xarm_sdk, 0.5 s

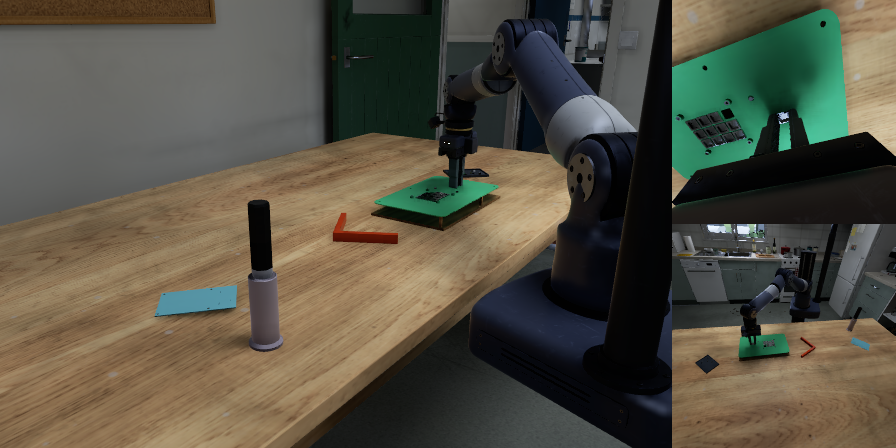R 640 -305 48, 0 0 -100, 29 -96 0, 16. Base. Camera -328 726 417, 78 -54 -33, -57 -82 -1
arm.set_servo_cartesian([640.3, -304.6, 48.2, 179.7, 0.1, 17.1])
arm.set_gripper_position(126)
base.move(0.0, 0.0, 0.0)

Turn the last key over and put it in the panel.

arm.set_servo_cartesian([639.5, -301.1, 53.9, 179.8, 0.1, 17.2])
arm.set_gripper_position(103)
